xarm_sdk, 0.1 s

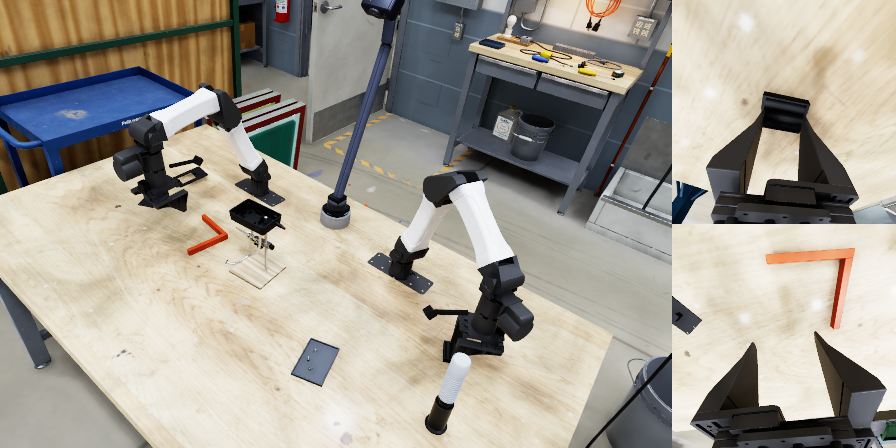R 398 -296 115, -4 1 -100, -2 100 1, 75. L 222 557 27, 1 0 -100, -89 -46 -1, 48. Camera 1019 725 921, -65 -46 -60, -63 77 9
right.set_servo_cartesian([398.2, -296.2, 115.3, 179.2, -2.5, -178.8])
right.set_gripper_position(850)
left.set_servo_cartesian([221.7, 557.5, 26.5, -179.2, -0.4, -62.8])
left.set_gripper_position(540)

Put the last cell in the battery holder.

right.set_servo_cartesian([398.1, -296.1, 115.2, 179.2, -2.5, -178.8])
left.set_servo_cartesian([221.8, 557.3, 26.8, -179.3, -0.3, -62.7])
left.set_gripper_position(666)
